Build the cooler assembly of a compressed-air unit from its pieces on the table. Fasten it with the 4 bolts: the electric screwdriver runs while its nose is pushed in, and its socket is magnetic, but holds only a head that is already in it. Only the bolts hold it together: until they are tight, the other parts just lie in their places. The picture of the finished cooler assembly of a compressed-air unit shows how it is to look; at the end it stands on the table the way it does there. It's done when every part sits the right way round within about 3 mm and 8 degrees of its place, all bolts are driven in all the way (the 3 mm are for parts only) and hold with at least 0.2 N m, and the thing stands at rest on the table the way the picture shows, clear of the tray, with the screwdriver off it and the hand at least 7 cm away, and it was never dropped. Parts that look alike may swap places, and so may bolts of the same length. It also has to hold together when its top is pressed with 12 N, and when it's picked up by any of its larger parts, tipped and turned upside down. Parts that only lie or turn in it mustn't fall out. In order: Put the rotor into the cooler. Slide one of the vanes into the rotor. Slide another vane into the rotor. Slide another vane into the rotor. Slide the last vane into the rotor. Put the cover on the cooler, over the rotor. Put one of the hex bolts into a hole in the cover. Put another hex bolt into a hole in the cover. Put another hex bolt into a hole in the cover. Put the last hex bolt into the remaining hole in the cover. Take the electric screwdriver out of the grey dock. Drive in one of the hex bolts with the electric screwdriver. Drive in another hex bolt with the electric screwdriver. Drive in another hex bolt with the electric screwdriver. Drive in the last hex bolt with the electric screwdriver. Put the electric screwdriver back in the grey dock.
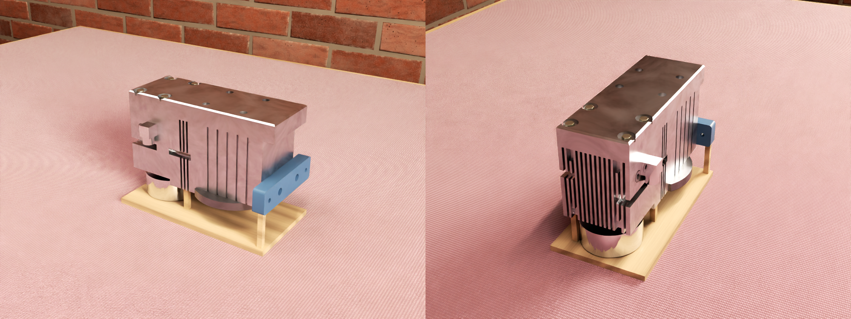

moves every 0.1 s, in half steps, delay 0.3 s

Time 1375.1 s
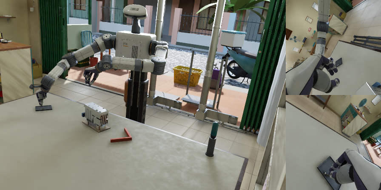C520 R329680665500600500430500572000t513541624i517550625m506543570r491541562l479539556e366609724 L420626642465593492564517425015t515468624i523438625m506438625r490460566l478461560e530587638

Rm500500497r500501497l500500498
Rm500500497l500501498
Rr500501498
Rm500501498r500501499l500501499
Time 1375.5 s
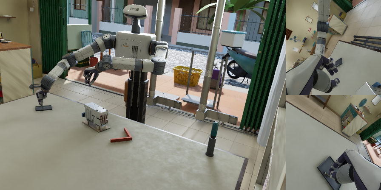C520 R329680665500600500430500572000t513541624i517550625m506543566r490541558l479540553e366609724 L420626642465593492564517425015t515468624i523438625m506438625r490460566l478461560e530587638

Rr500501499l500501499
Rm500501499r500501499
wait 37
R500502500
R500510500
R500518500
R502526499498498501500
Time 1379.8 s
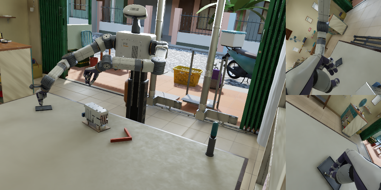C520 R329680665500600500430500572000t513541624i517550625m506545563r490543556l478542551e366609724 L420626642465593492564517425015t515468624i523438625m506438625r490460566l478461560e530587638

R502528499
R500524500
R498516501
hold
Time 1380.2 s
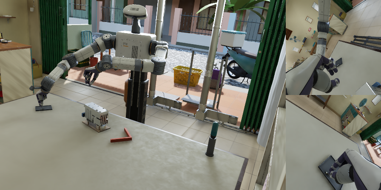C520 R329684665500600500430500571000t513541624i517550625m506545563r490543556l478542551e367611723 L420626642465593492564517425015t515468624i523438625m506438625r490460566l478461560e530587638

hold
hold
hold
hold
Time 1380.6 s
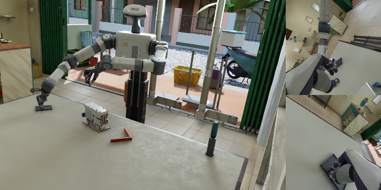C520 R329687665500600500430500571000t513541624i517550625m506545563r490543556l478542551e368612722 L420626642465593492564517425015t515468624i523438625m506438625r490460566l478461560e530587638

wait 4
R500502500
hold
R500504500
hold
R500504500
hold
R495504504
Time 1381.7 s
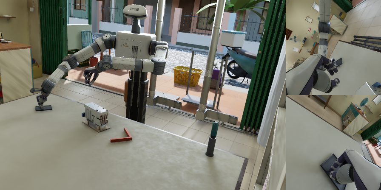C520 R329688665500600500430500571000t513541624i517550625m506545563r490543556l478542551e368612722 L420626642465593492564517425015t515468624i523438625m506438625r490460566l478461560e530587638

R492502509
R489502512
R490502509t502507498i501494498m500500501r499500500
R488500510t502506498m500500502r500500501l501500501
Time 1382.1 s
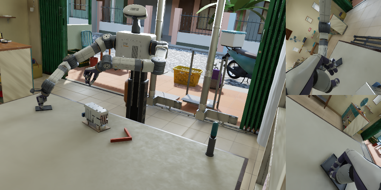C520 R329688665500600500430500571000t513541624i517550625m506545563r490543556l478542551e368612722 L420626642465593492564517425015t515468624i523438625m506438625r490460566l478461560e530587638

R488502510i502491497m500500503r500500502l501499502
R489502512i501494498r500499503
R491504511i501491496l500499502
R491504511i501492497m500499501
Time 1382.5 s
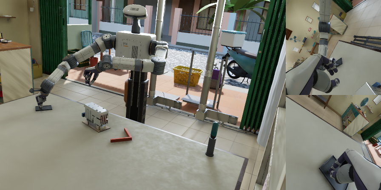C520 R326688668500600500430500571000t513542624i517549625m506545564r490542557l479542552e367612725 L420626642465593492564517425015t515468624i523438625m506438625r490460566l478461560e530587638

R492502509
R494502506
hold
hold
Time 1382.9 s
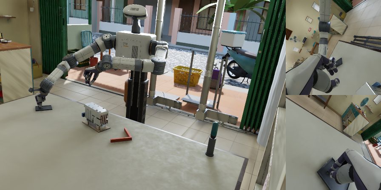C520 R324688670500600499430500571000t513541624i517548624m506544566r490541559l478540554e366612726 L420626642465593492564517425015t515468624i523438625m506438625r490460566l478461560e530587638

hold
hold
hold
Re533552505
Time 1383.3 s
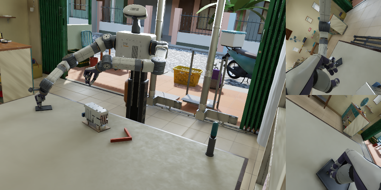C520 R324688670500600499430500571000t513541624i518547624m506544567r490541559l478540554e366612726 L420626642465593492564517425015t515468624i523438625m506438625r490460566l478461560e530587638

hold
Rt502503499i499501500m500500502r500500502l501500501
Rt503507498i501493497l501500502
Rm500500501r500500501l500500501
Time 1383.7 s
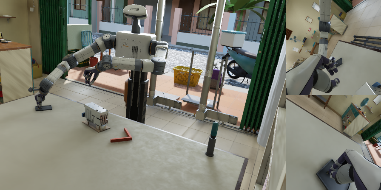C520 R324688669500600499429500571000t513541624i518547624m506544567r490541559l478540554e367614727 L420626642465593492564517425015t515468624i523438625m506438625r490460566l478461560e530587638

hold
Rt503504499i499502501
Rt503508498i500495498
Rt503504500i499502501m500500502r500500501l501499501
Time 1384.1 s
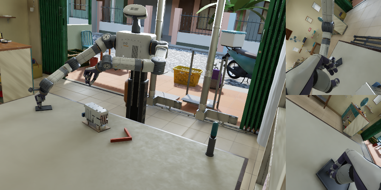C520 R324688670500600500430500571000t513540624i519545623m506544568r490541561l479540555e370618727 L420626642465593492564517425015t515468624i523438625m506438625r490460566l478461560e530586638

R500498500t503508498i501493497m500500501l501500500
R500492500i501492497m500500499r500500499
R502486501499504502500t503508497i501494498m500500499r500500499
R505480503496508507500t503509497i501494498m500500498r500500498l500500498
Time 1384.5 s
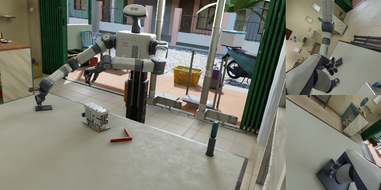C520 R324688670500600500430500571000t513541624i517548624m506544569r490541561l478540555e370618727 L420626642465593492564517425015t515468624i523438625m506438625r490460566l478461560e530586638

R510482505491516513500t502500500i499503501m500500501r500500501l500500501
R515488508487524519500t502500500i499502501m500500503r500499503l500499502
R515492508486528521500t503503500i500499500m500500504r500499504l500499503
R515494508486528521500t503512496i502489496m500500501r499500500l501500500
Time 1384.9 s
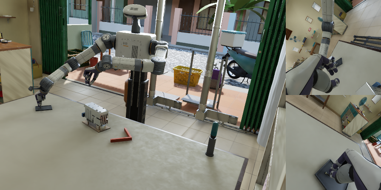C520 R324685670496600498433499574000t513541624i518548625m506544568r490541560l479540554e369618730 L420626642465593492564517425015t515468624i523438625m506438625r490460566l478461560e530586638

R514496506488524516500m500500497r500500497l501501498
R514498506491520513500t502501499i500501500m500500497l500501498
R507498502494512508500t502499500i499503501m500500501r500500501l500500501
Rt502501500i499501500m500500503r500500503l500499503
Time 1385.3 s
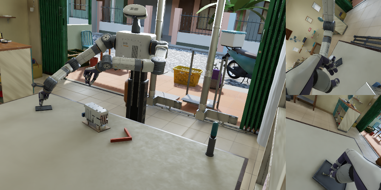C520 R327683672482598490446499584000t513541624i517549625m506544571r490540563l479539557e369621733 L420626642465593492564517425015t515468624i523438625m506438625r490460566l478461560e530586638

Rt502505499i500498499m500500503
R500500500500500500500t503513496i502489496m500500499r500501499l500500499
Rm500500497r500500497
Rr500500497l501501498
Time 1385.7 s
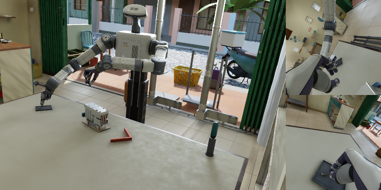C520 R328683672475596488454499589000t513540624i517550625m506543570r490540563l479540557e370622734 L420626642465593492564517425015t515468624i523438625m506438625r490460566l478461560e530586638

Rt502502500i500499500m500500497r500500497l501501498
Rt502499500i499502500m500500501r500501500l500501500
Rm500500503r500500503l500499502
Rt502499500i499505501r500500502l500500502
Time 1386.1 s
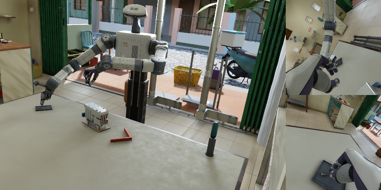C520 R328683672475596488455499589000t513541624i517548625m506544568r490541560l479540555e370622734 L420626642465593492564517425015t515468624i523438625m506438625r490460566l478461560e530586638

Rt501489502i498516503m500500502r500500502l500500501
Rt501477503i497536504m500500502r500500502l500500501
Rt501462501i498548500m500500503
Rt502464498i500543496m500500503r500500502l500499502
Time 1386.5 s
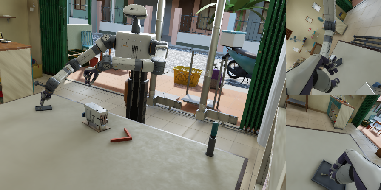C520 R328683672475596488454499589000t514536625i517551626m506543571r490541563l479540557e370622734 L420626642465593492564517425015t515468624i523438625m506438625r490460566l478461560e530586638

Rt501472495r500500502l500500502
hold
Rr500499501l500500501
hold
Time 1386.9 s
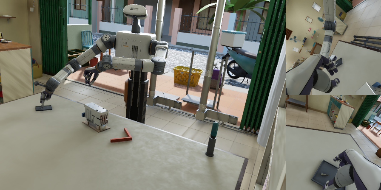C520 R328683672475596488454499589058t515498626i515599626m506543574r490541565l479539558e370622734 L420626642465593492564517425015t515468624i523438625m506438625r490460566l478461560e530586638

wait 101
Rt500502501i500499501
R500502500500498500500t500515501i500489501
R499502498500496500500t500517499i500488501
R499502498500492500500i500486495
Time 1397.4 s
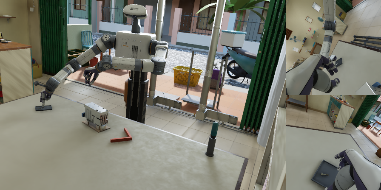C520 R328683672475596488454499589071t515488623i515605624m506543574r490540566l478539560e370622734 L420626642465593492564517425015t515468624i523438625m506438625r490460566l478461560e530586638

R499502498500488500500t500508493i500486488
R500504500500486500500t501511486i501487484
R499504498500486500500t501510486i501490488
R499504496500486500500t501511490i501490495
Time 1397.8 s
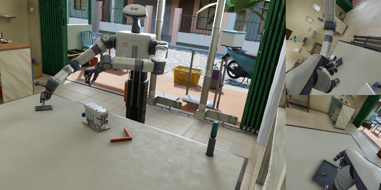C520 R328683672476596487452499588048t515504623i515591624m506543574r490540566l478539560e370622734 L420626642465593492564517425015t515468624i523438625m506438625r490460566l478461560e530586638

R498504499500486500500t501513496i501490499
R498504499500486500500t501514498i501488499
R498502499500486500500t501509499i501494499
R498502499498486501500i501495500
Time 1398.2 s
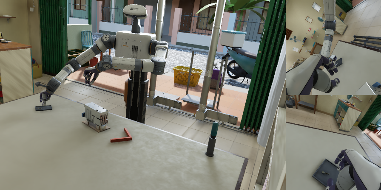C520 R328684671477596485443499582027t516517608i516574608m506543574r490540566l478539560e369622737 L420626642465593492564517425015t515468624i523438625m506438625r490460566l478461560e530586638

R498502499498486501500t500502500i500498500
R499504498500488500500t500498499i501494498m500500499r500500499l500500499
R499504498500490500500t500506496i502488494m500500497r500500497l500500497
Rt501512493i503485492m500500497l501500497e493494504
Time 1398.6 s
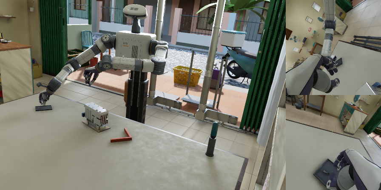C520 R328685671479596482435499576008t517530606i518564608m506543574r490540566l478539560e368622739 L420626642465593492564517425015t515468624i523438625m506438625r490460566l478461560e530586638

Rt501510496i501492497m500500497r500500497
Rt500495504i498510506m500500502r500500502l500500502
Rr500500502l500500502
hold
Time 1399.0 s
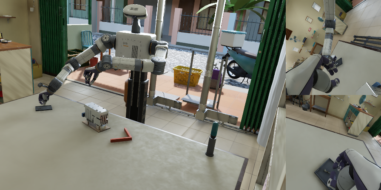C520 R327685671480596481430500572000t518536603i520552602m506543572r490540564l479539557e367621741 L420626642465593492564517425015t515468624i523438625m506438625r490460566l478461560e530587638

Rm500500501r500500501l500500501
Rt500499500i500501500m500500501
hold
hold
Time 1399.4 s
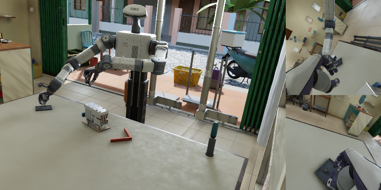C520 R327685671480596481430500572006t518532607i518562608m506543574r490540565l479539559e366621741 L420626642465593492564517425015t515468624i523438625m506438625r490460566l478461560e530587638

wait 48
R500502500t500501500i500499500
R501506502t500503499i500497499m500500499r500501499l500500499
R501514502500498500500t501506498i501494498m500500497r500500497l500500497
R501524502t501506497i501494497m500500497l501500497
R502530499t500499501i500501501m500500501r500500502l500500501
R500528500r500500502l500500502
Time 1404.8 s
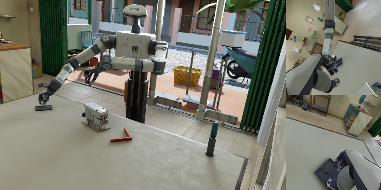C520 R327687671480596480430500571002t518534606i518559607m506543573r490540564l479539558e367621741 L420626642465593492564517425015t515468624i523438625m506438625r490460566l478461560e530587638

R500520500
R498514501r500500501l500500501
R500510500
hold
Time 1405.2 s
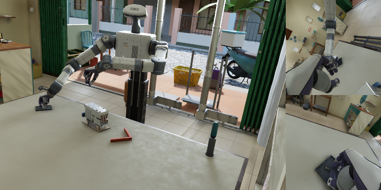C520 R327692671480596480430500571002t518534606i519560608m506543574r490540565l479539559e368623740 L420626642465593492564517425015t515468624i523438625m506438625r490460566l478461560e530587638

hold
hold
hold
hold
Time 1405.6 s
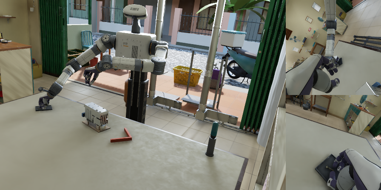C520 R327693671480596480430500571003t518533606i518560608m506543574r490540566l479539559e369624740 L420626642465593492564517425015t515468624i523438625m506438625r490460566l478461560e530587638

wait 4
R500502500
R500504500
R502504499
R500504500
R500504500
R500506500
Rt499500500
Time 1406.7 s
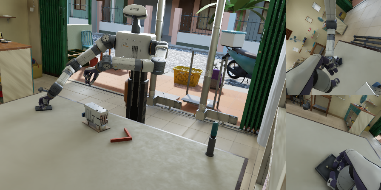C520 R328694671480596480430500571003t518533606i518560608m506543574r490540566l479539559e369624740 L420626642465593492564517425015t515468624i523438625m506438625r490460566l478461560e530587638

R500504500i499501500
hold
Ri499500500
Rt500502499i500497499r500500499
Rt501505498i501495498m500500497r500500497l500500498
Rt501506498i501494498l501500497
Rm500500497r500500497
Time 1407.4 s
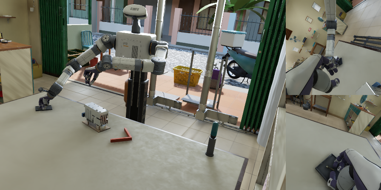C520 R327694671480596480430500571003t518534606i518560607m506543574r490540566l479539559e369624740 L420626642465593492564517425015t515468624i523438625m506438625r490460566l478461560e530587638

Rt500503499i500497499m500500497r500500497l501501497
Rt500503499m500500497r500500497
Ri501498499m500500497r500500497l500500498
Rt500503499i501497499m500500497r500500497l500500498
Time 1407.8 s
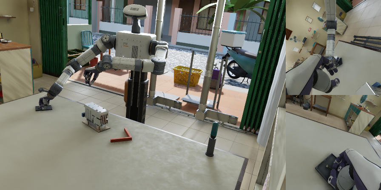C520 R327694671480596480430500571000t519539604i519555606m506543570r490540563l479539556e369624740 L420626642465593492564517425015t515468624i523438625m506438625r490460566l478461560e530587638

Rm500500497l500500498
Rt500503499i500496499m500500497r500501498l500501498
R500496500t500504499m500501498
Rm500501498r499501499l500501499
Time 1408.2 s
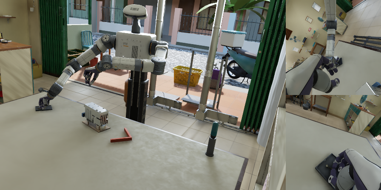C520 R328694671480596480430500571000t519540604i520554606m507543566r491540559l479540553e369624740 L420626642465593492564517425015t515468624i523438625m506438625r490460566l478461560e530587638

R500502500t500505498i501496498m500501499r499501499l500501499
Ri501495498m500501499
Rt500503499i500497499
Rt500500499i500499500m500500501l500499500
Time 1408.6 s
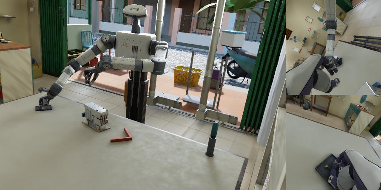C520 R328694671480596480430500571000t518540605i519554607m507544563r490541557l478541552e369624740 L420626642465593492564517425015t515468624i523438625m506438625r490460566l478461560e530587638

Rt500498500i500502500m500499501r500499501
hold
hold
hold
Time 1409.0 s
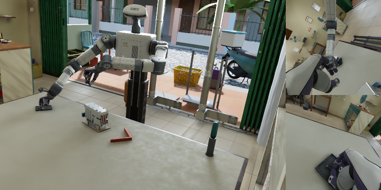C520 R328694671480596480430500571000t518539605i519554607m507545563r490541557l478541551e369624740 L420626642465593492564517425015t515468624i523438625m506438625r490460566l478461560e530587638

Rt499503501i500497501m500499511r500500509l501498508
R500502500
R500504500i500496501
Rt500500499i500499500
Rt501502498i501497498m500501498r500500499l500501499
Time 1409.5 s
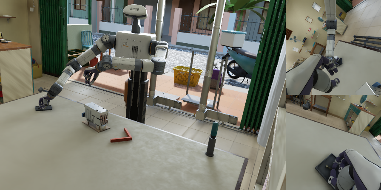C520 R328694671480596480430500571000t518539605i519555607m507543566r490540560l478540553e369624740 L420626642465593492564517425015t515468624i523438625m506438625r490460566l478461560e530587638

R500504500t501505497i501495497m500500497r500500497l501500497
Rm500500497l501500497
R499504498i501495497m500500497r500500497l501500497
Rt501506497m500500497r500500497
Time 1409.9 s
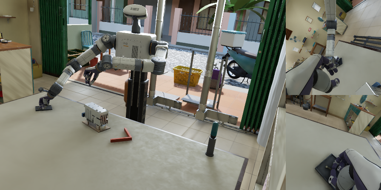C520 R328694671480596480430500571000t518539606i519554608m507543574r490540566l479539559e369624740 L420626642465593492564517425015t515468624i523438625m506438625r490460566l478461560e530587638

Rm500500497r500500497l500500498
Rm500500497r500500497l500500498
Rm500500497l500500498
Rm500500497r500501497l500501498
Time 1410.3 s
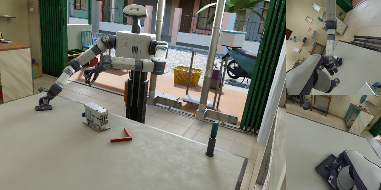C520 R328694671480596480430500571000t518540606i520553607m507543570r490540562l480539555e369624740 L420626642465593492564517425015t515468624i523438625m506438625r490460566l478461560e530587638

Rm500500497e548554506
Rr500501498l500501499
Rt500506497m500501498r500501498l500501499
hold
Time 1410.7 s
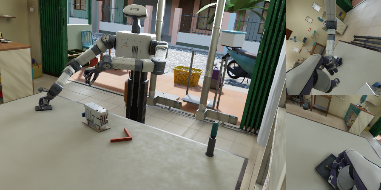C520 R328694671480596480430500571000t518540606i520554607m507543566r490540559l479539553e369624740 L420626642465593492564517425015t515468624i523438625m506438625r490460566l478461560e530587638

Rm500501499r500501499l500501499
Rr499501499
hold
hold
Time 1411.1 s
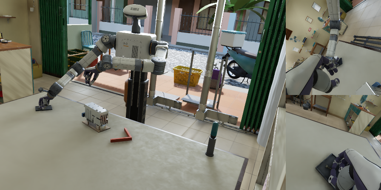C520 R328694671480596480430500571000t518540605i520553607m507544563r490542556l479541551e375631740 L420626642465593492564517425015t515468624i523438625m506438625r490460566l478461560e530587638

Rr500501500
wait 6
R499502502t500505498i500496498
R499498502t500504498
R501490502499498498500i500497498
R502478499498496499500t500502499i500498499m500500501l500500501 L500502500
